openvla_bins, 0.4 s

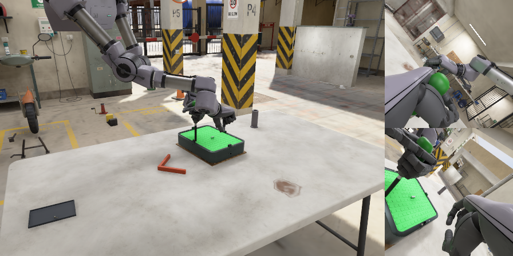R 141 4 1209, 31 81 50, 43 -59 69, 1, tips 15 35 108, 22 58 110, 5 44 74, -11 41 66, -27 38 60. L -12 -73 1253, -49 31 -81, -87 -17 46, 0, tips 15 -22 123, 19 -28 114, 5 -43 76, -11 -39 74, -26 -36 72. Base. Camera 641, -1 -93 -37

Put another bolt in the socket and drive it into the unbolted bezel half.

128 128 128 128 128 128 2 128 128 128 128 128 128 128 128 128 128 128 128 128 128 128 128 128 128 128 128 128 0 128 128 128 128 128 128 128 128 128 128 128 128 128 128 128 130 131 126
